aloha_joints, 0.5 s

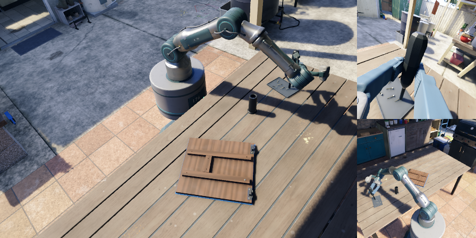R joints -10 53 72 61 92 49, 587 315 915, -46 81 -36, 87 50 0, 29. Torso joints 58. Base. Camera 1053 -800 1770, -57 40 -72, 69 71 -15
[-0.170, 0.930, 1.263, 1.060, 1.613, 0.863, 0.32, 0.058, 0.000, 0.000, 0.000]

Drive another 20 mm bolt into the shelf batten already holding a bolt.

[-0.171, 0.949, 1.226, 1.062, 1.620, 0.879, 0.00, 0.058, 0.000, 0.000, 0.000]
